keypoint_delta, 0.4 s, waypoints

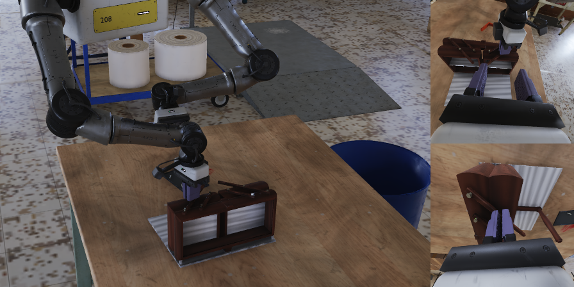R -44 991 1588, 1 100 0, -64 1 77, 6. L -87 901 1747, 32 36 -88, -94 1 -34, 54. Base. Camera 1174, 1 46 89, 100 -2 0

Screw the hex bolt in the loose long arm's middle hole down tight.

R497502506480500499516500499 L499500500 B500500500
